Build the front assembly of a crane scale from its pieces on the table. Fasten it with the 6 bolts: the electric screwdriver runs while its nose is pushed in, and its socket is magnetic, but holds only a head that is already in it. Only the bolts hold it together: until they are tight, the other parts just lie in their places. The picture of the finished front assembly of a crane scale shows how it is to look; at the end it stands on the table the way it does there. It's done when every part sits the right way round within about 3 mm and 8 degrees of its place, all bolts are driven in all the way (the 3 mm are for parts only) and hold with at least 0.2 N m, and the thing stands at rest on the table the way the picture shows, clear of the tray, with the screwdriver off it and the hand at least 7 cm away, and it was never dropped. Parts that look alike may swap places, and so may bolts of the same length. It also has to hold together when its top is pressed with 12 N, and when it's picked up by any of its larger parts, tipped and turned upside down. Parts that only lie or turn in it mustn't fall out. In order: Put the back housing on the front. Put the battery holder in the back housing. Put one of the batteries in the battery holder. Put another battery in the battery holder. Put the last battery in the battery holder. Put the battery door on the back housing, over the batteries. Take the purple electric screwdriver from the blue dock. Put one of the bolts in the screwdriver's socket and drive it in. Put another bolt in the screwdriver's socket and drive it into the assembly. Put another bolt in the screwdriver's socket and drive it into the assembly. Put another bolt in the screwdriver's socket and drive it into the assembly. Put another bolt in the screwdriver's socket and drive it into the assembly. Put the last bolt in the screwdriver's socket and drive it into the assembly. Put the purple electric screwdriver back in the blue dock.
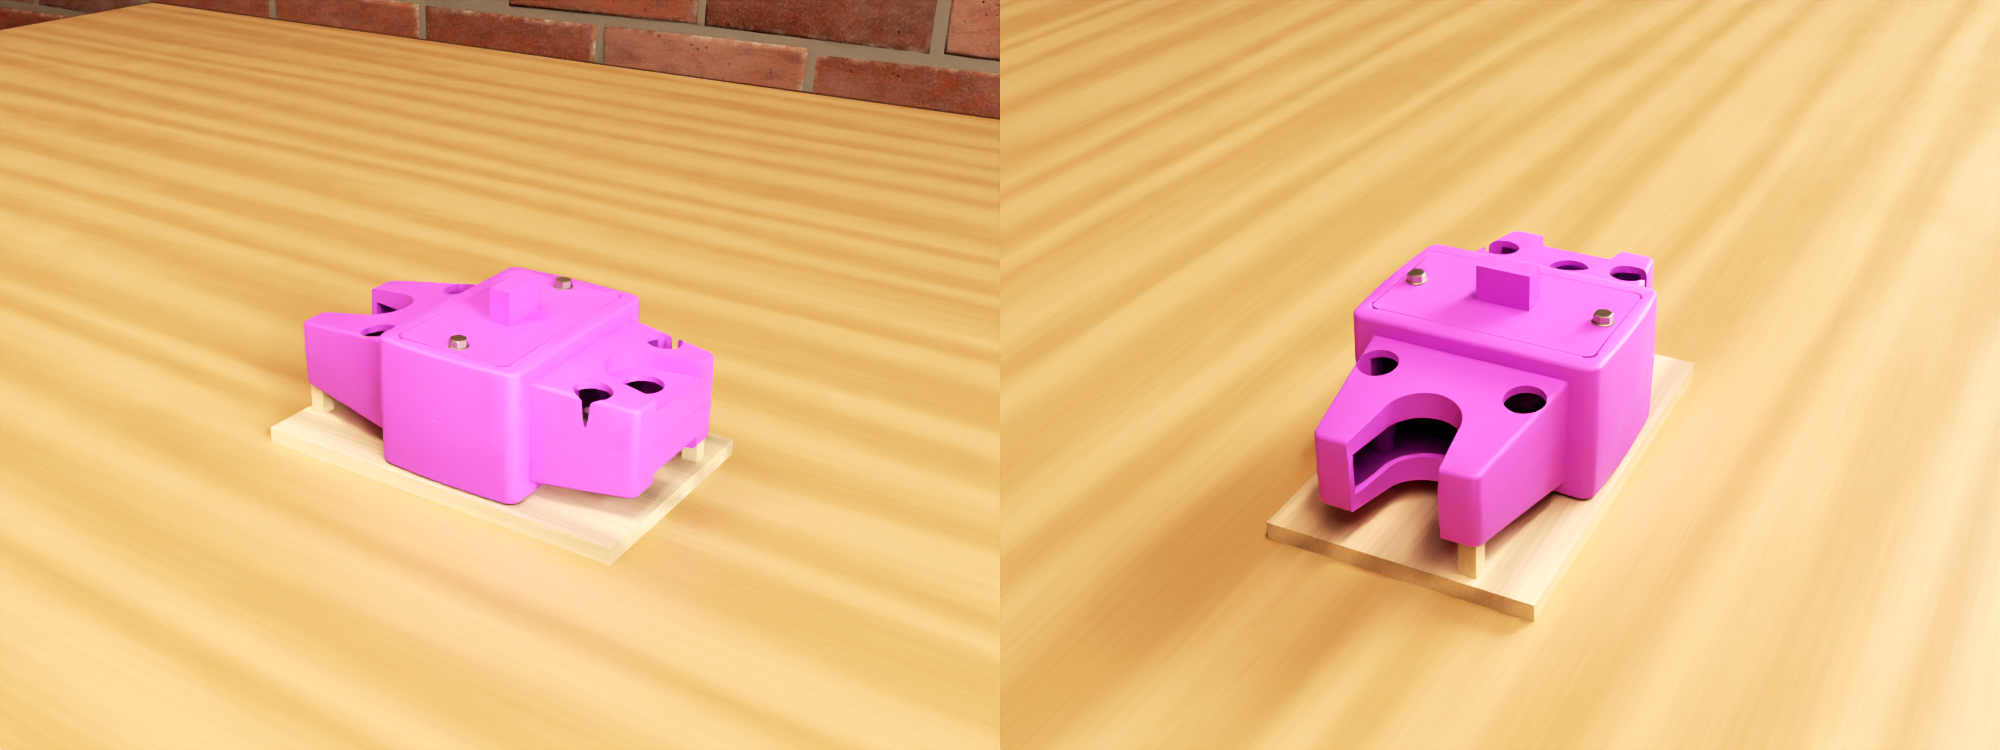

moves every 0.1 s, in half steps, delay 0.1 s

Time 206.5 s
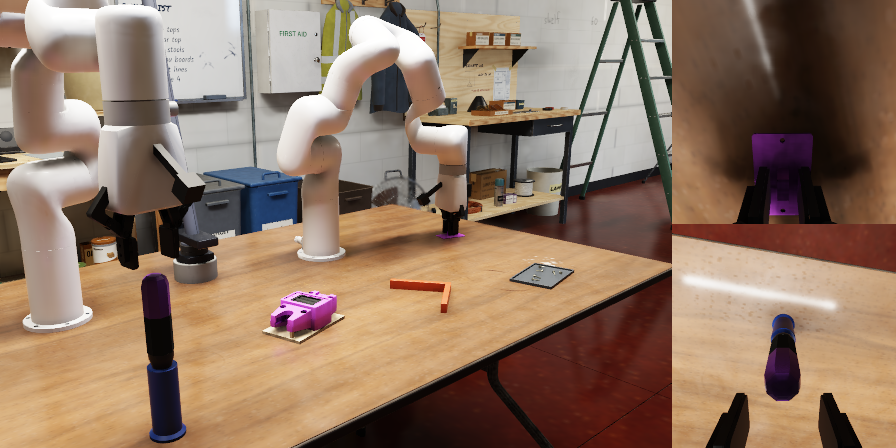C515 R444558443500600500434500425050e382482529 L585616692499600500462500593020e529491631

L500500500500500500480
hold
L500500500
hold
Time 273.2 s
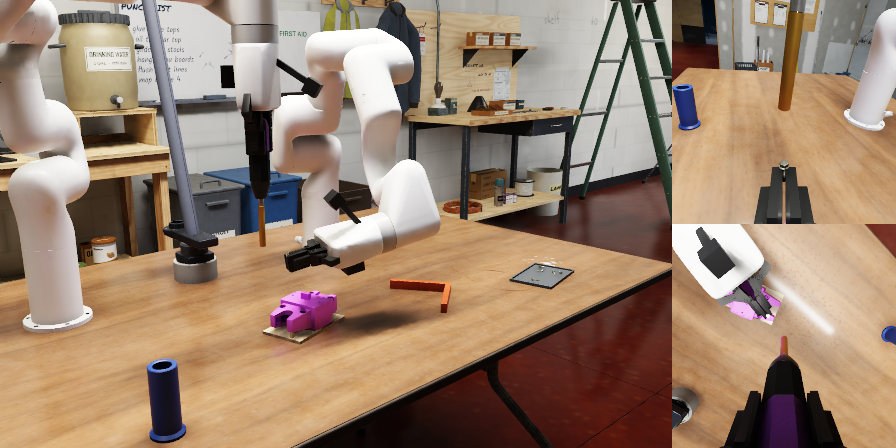C515 R471533514500600500481500402032e369479541 L481585520409516461459493591002e507493607

L457498479
L481500492
L496498499
hold
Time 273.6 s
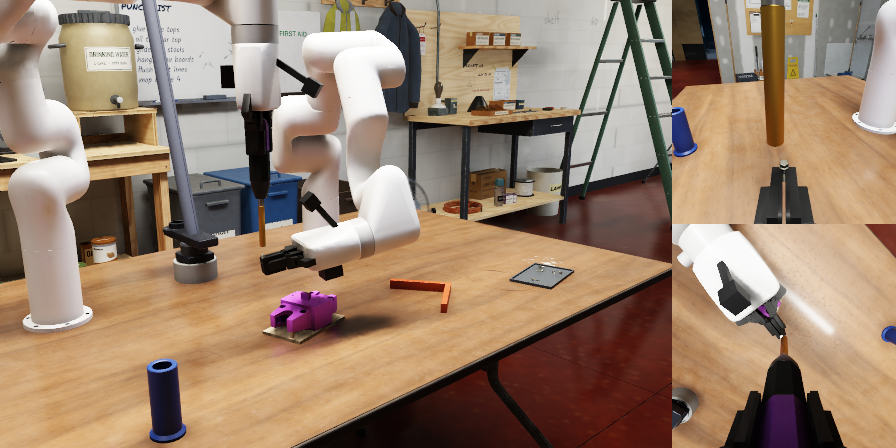C515 R471533514500600500481500402032e369479541 L473585517410514460459500591002e505494605

L500500500
hold
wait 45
R499500502
R497506503
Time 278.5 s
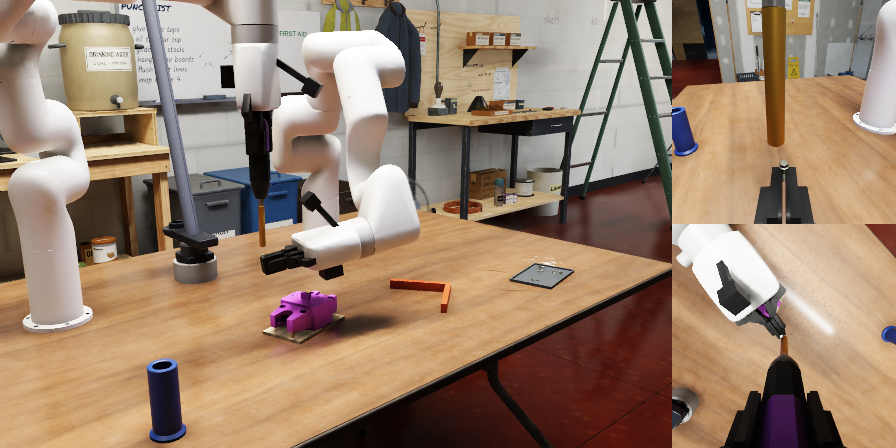C515 R471533514500600500481500402032e369479541 L473585517410514459459500591002e505494605

R499510504
R499512507500502500500
R499512507
R499510504 L500498500
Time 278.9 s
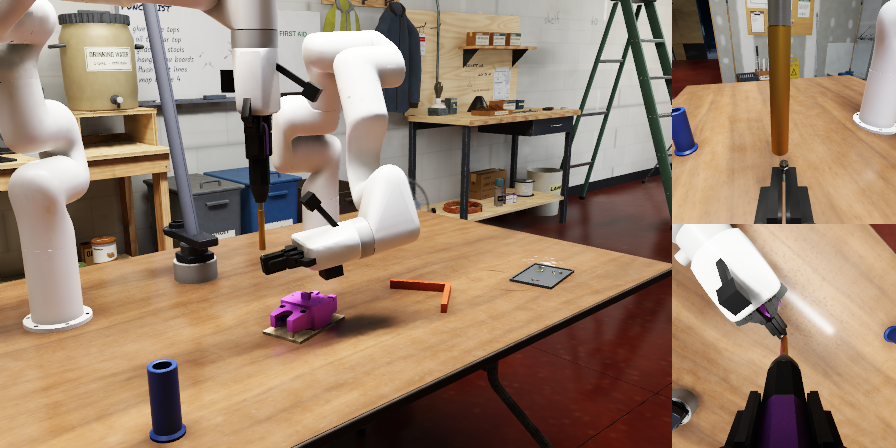C515 R471535515500600500480500402032e368479541 L473585517410514459459500591002e505494605

R500506500
R500504500
R500504500500508500500
R498504499500528500500
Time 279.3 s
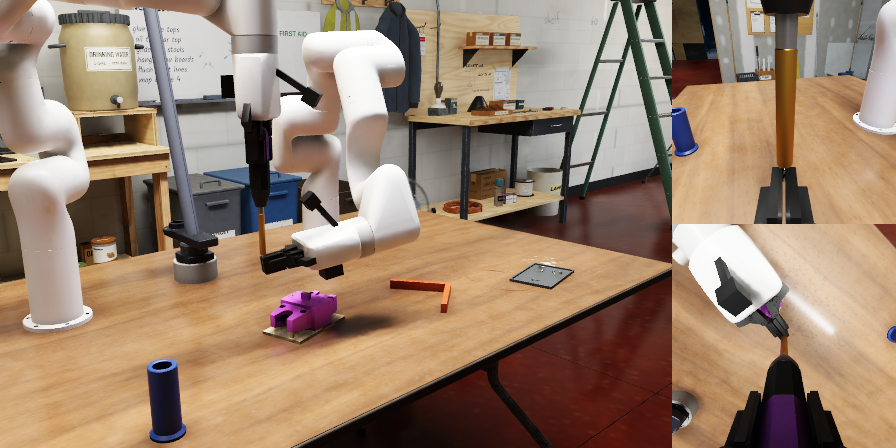C515 R471537516500600500480500402032e367479541 L473585517410514459459500591002e505494605

R498502499500544500500
R498502499500552500500
R500502500499554502500
R500502500500554500500
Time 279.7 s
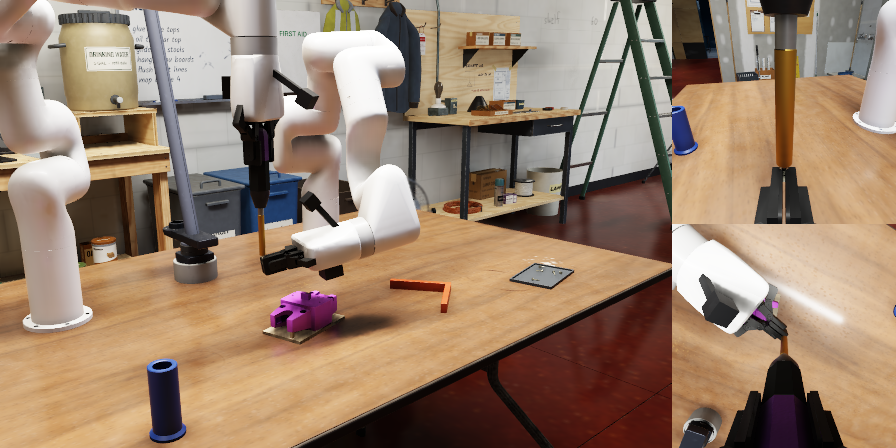C515 R471537516500600500455500411032e367479541 L473585517410514459459500591002e504494605

R500502500500554500500
R500502500500554500500
R500502500500554500500
R500502500500552500500
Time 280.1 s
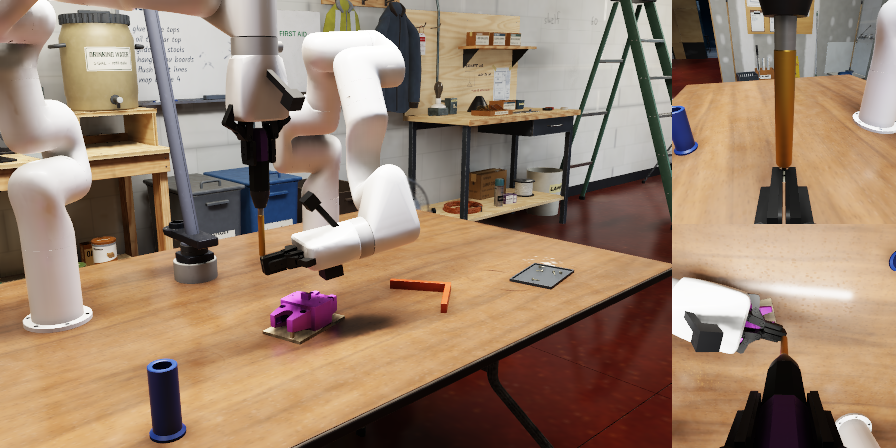C515 R471537516500600499424499435032e368479542 L473585517410514460459500591002e504494605

R498502499500552500500
R500502500500548500500
R501502498501536498500 L500498500499500502500
R501502498503514500500
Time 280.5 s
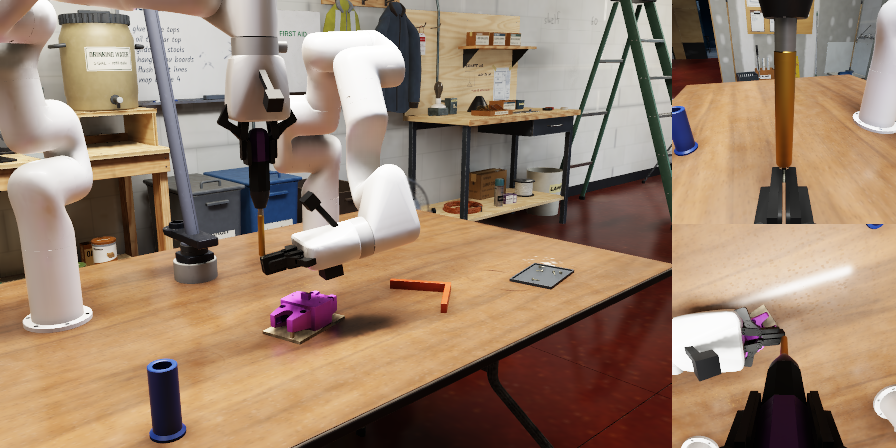C515 R471537515499600499406499466032e368479542 L473585517410514460459500591002e504494605

R502502501500496500500
hold
hold
hold
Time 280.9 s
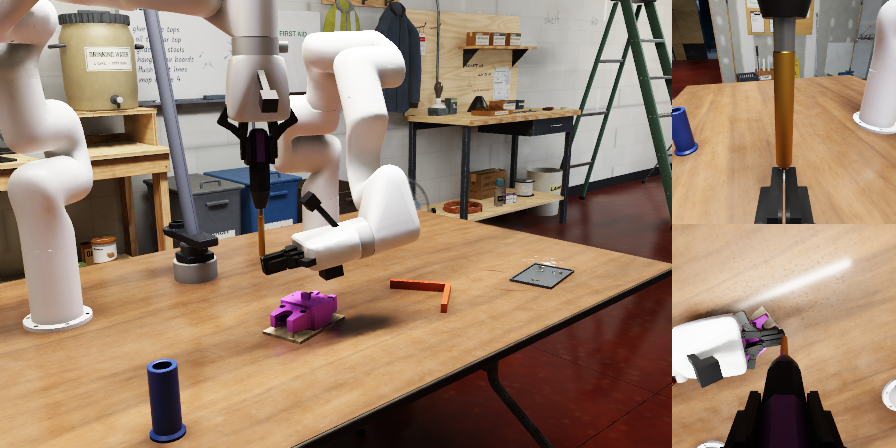C515 R471537515499600499405499470032e368479542 L473585517410514459459500591002e505494605

hold
hold
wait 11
R500500500501508498500
R500500500501516498500
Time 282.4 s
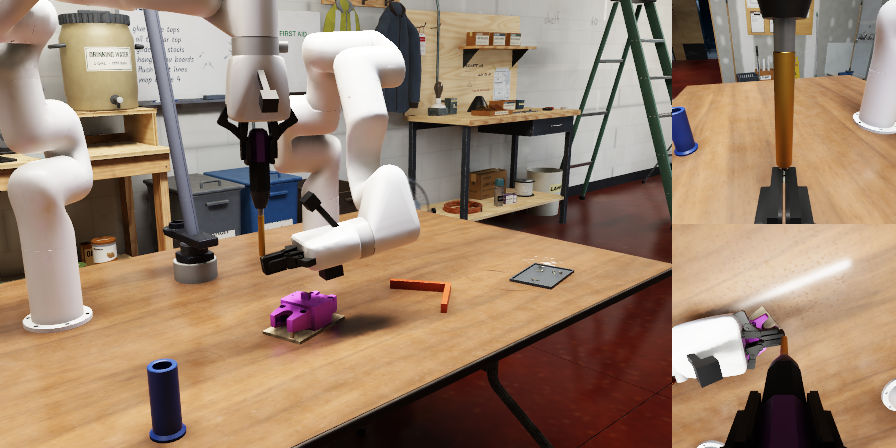C515 R471537515499600499405499470032e368479542 L473585517410514459459500591002e505494605

R502500501500502500500
R502502501500478500500
R502502501500486500500
R500502500501512498500
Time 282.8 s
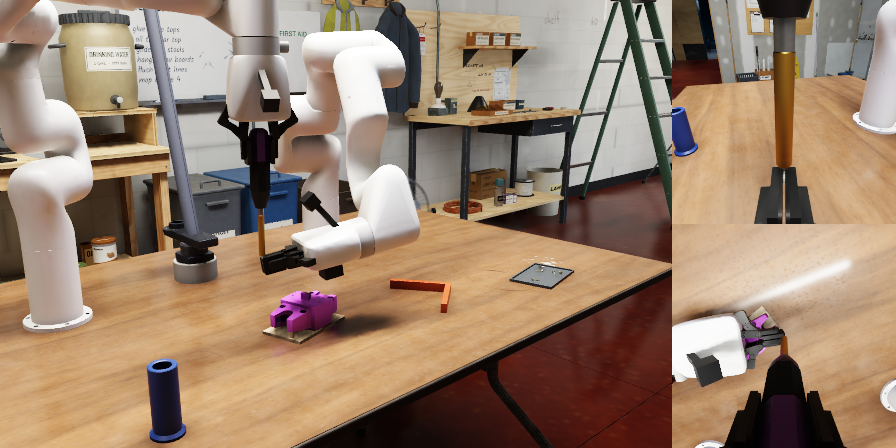C515 R471537516499600499406499467032e368479542 L473585517410514459459500591002e505494605

hold
R500502500501498498500
R500502500501490498500
hold
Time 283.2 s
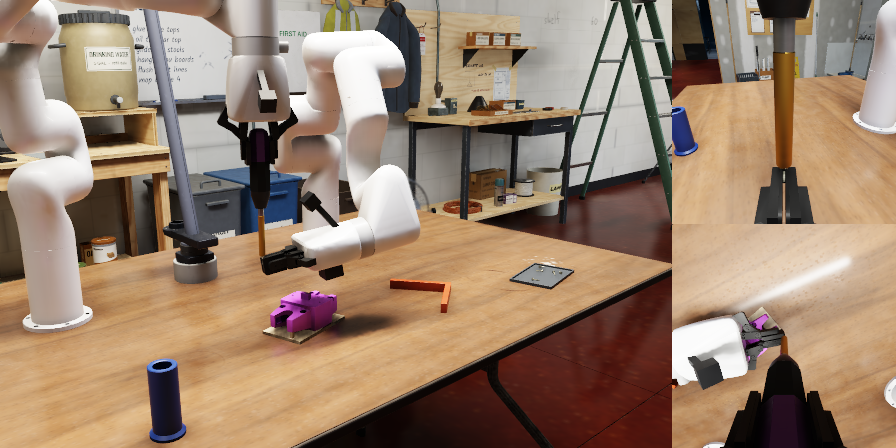C515 R471537515499600500404499471032e368479542 L473585517410514459459500591002e505494605

hold
hold
hold
hold
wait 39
